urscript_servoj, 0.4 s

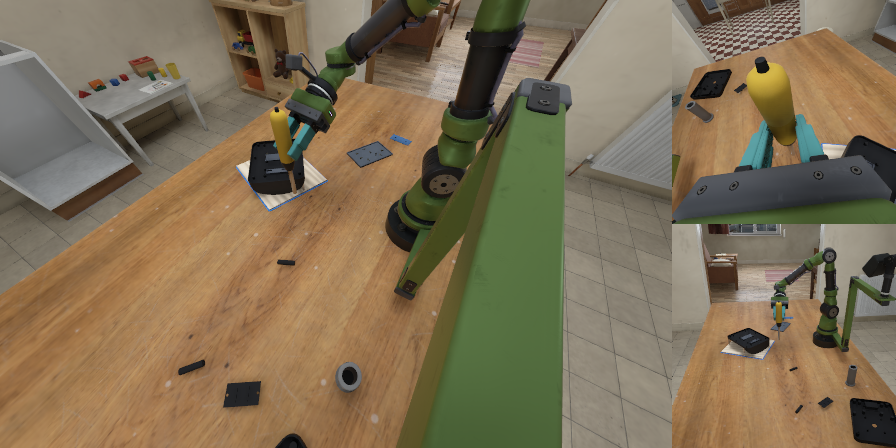R joints -15 1 -27 128 -92 -86 -100, 315 123 236, 14 84 -53, 99 -17 -1, 34. Camera 16 436 537, 29 -51 -81, -87 -49 0
servoj([-0.2592, 0.0173, -0.4683, 2.2387, -1.6010, -1.5045, -1.7482])
rq_move(164)

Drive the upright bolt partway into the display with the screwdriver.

servoj([-0.1460, 0.1826, -0.5390, 2.0721, -1.5036, -1.5274, -1.7220])
rq_move(252)
